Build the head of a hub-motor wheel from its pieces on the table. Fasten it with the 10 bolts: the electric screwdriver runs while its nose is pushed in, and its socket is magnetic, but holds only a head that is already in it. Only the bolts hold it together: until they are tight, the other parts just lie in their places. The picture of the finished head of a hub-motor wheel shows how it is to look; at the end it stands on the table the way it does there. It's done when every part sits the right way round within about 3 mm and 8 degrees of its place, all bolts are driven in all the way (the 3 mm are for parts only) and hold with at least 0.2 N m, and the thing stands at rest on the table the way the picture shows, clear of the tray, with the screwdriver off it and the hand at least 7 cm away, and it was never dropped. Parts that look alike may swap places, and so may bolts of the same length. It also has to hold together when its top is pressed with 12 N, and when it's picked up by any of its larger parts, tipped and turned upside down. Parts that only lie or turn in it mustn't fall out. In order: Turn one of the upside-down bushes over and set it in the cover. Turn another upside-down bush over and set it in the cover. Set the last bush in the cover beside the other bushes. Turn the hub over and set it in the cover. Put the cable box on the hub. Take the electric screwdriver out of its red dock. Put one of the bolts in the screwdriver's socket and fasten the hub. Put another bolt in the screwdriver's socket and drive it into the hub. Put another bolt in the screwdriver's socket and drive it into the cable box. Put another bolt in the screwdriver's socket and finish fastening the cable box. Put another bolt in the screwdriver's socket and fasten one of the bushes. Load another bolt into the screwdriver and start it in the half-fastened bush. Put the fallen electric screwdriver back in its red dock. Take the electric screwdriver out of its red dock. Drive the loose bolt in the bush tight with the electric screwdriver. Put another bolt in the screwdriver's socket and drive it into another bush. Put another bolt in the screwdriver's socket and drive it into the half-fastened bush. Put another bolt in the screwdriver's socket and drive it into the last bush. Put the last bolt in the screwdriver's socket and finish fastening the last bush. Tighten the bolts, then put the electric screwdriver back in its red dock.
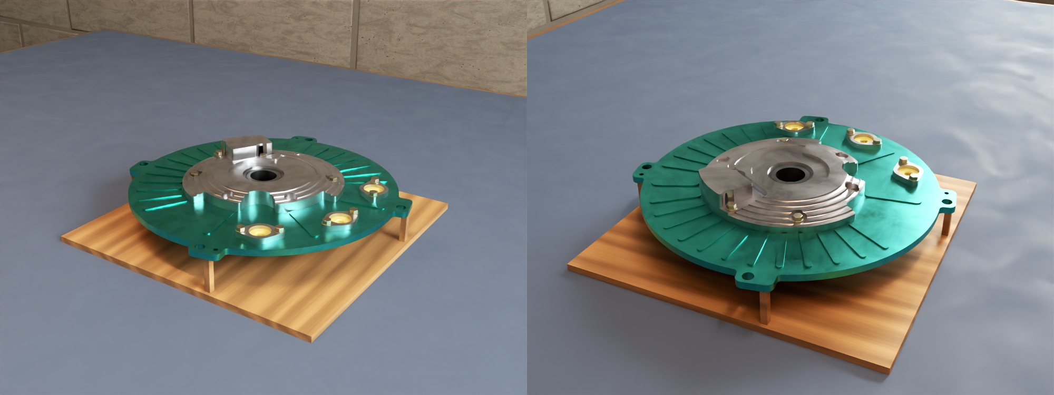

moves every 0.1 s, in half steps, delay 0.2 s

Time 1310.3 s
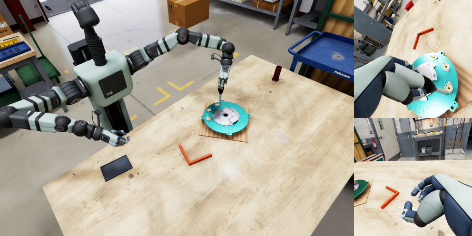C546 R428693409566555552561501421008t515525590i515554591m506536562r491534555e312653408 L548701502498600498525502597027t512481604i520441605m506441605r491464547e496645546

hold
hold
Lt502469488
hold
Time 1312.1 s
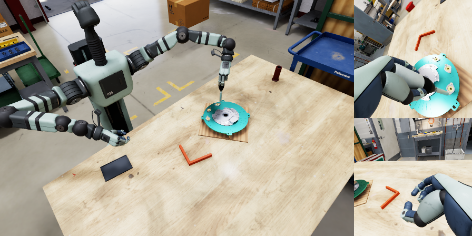C546 R428693409566555552561501421008t515525590i515554591m506536562r491534555e311653408 L548695502497600498525502597027t511481604i520441605m505441605r491464547e495644547

hold
hold
hold
Lt503471490
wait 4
Lt504471489
hold
hold
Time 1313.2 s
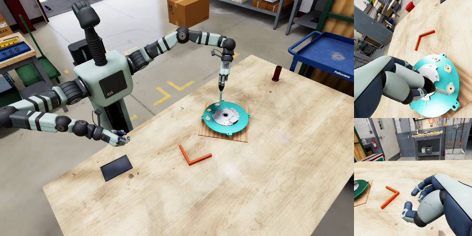C546 R429693409566555552561501421008t515525590i515554591m506536562r491534555e311653408 L548696502497600498525502597027t512481604i520441605m505441605r491464547e495644547

hold
hold
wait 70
L490496497
L481496494
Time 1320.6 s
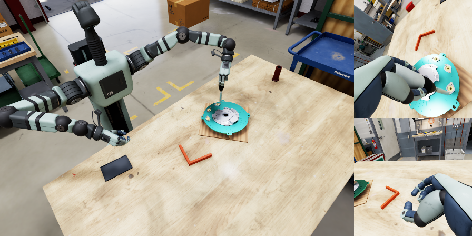C546 R429693409566555552561501421008t515525590i515554591m506536562r491534555e311653408 L548696502497600498525502597027t512481604i520441605m505441605r491464547e495644547

L470498490499500502500
L464500488
L469502492501500503500
L480502496
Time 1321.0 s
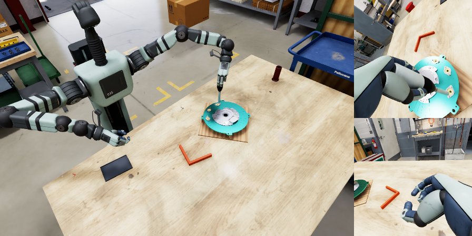C546 R429693409566555552561501421008t515525590i515554591m506536562r491534555e311653408 L544696501496600498525503597027t512481604i520441605m505441605r491464547e492638545

L490500497
hold
hold
hold
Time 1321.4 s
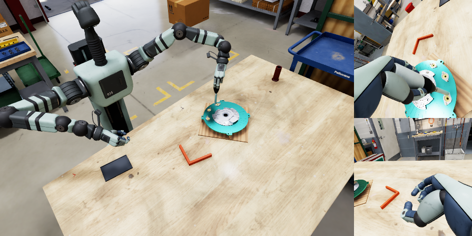C546 R429693409566555552561501421008t515525590i515554591m506536562r491534555e311653408 L541697499496600499525502597027t513481604i520441605m505441605r491464547e491636543

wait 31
L496498501
L496500501
L496502499
L496504499
L496504499
